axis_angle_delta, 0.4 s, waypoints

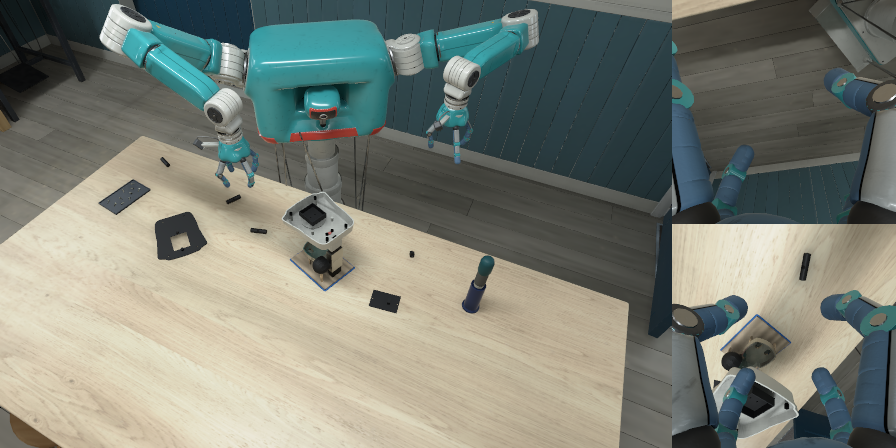R 368 -253 283, 0 1 -100, -59 81 1, 71, tips 0 -42 123, 42 0 123, 0 42 123, -43 0 123. L 329 331 299, 0 0 -100, 0 -100 0, 77, tips 0 45 123, 92 0 112, 0 -45 123, -94 0 110. Base. Camera 1302 -103 1079, -67 8 -74, 13 99 -1

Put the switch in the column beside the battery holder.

right position: -3.5 -7.8 1.9; rotation: -0.91 0.01 0.42 0.6; gripper: 7.1; thumb: 0.0 -0.1 0.0; index: 0.1 0.0 0.0; middle: 0.0 0.0 0.0; ring: 0.0 0.0 0.0
left position: 0.0 0.0 0.0; gripper: 7.7; thumb: 0.0 0.0 0.0; index: 0.3 0.0 -0.3; middle: 0.0 0.0 0.0; ring: -0.2 0.0 -0.2
base: 0.0 0.0 0.0
